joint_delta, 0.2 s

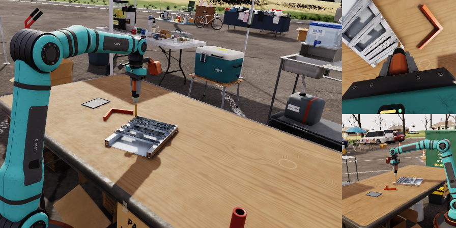R joints -15 9 91 0 79 18, 730 180 183, 1 -1 -100, 4 100 -1, 34. Base. Camera -182 -840 659, 70 59 -40, 67 -74 8

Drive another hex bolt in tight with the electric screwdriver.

R499502501497502502490 B500500500
